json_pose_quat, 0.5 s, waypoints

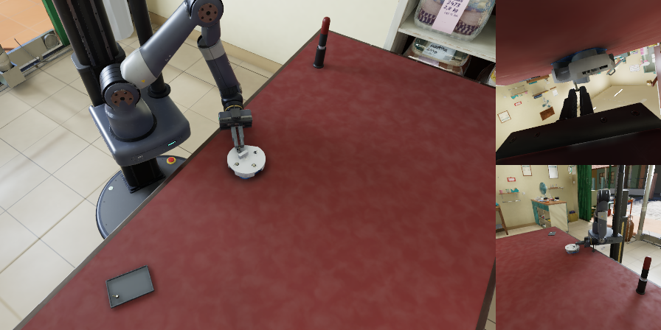R 348 261 67, 89 -40 -20, 41 91 -2, 8. Base. Camera 1037 -154 966, -52 34 -78, 54 84 0
{"arm": {"position": [0.348, 0.261, 0.067], "rotation": [0.615, 0.156, 0.760, -0.140], "gripper": 0.008}, "base": [0.000, 0.000, 0.000]}

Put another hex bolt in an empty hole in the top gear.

{"arm": {"position": [0.347, 0.259, 0.055], "gripper": 0.000}}
